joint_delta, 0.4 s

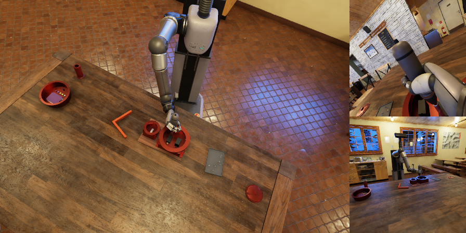R joints 109 9 13 100 -25 69 75, 598 -27 163, 51 85 -14, 86 -51 1, 0, tips 13 43 100, 18 46 104, 3 43 102, -10 44 102. Torso joints 772. Base. Camera 1151 -87 1168, -52 2 -85, -13 99 10

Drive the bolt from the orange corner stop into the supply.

R494500500495497501502500t505517490i498481490m500499499r500497499 B500500500
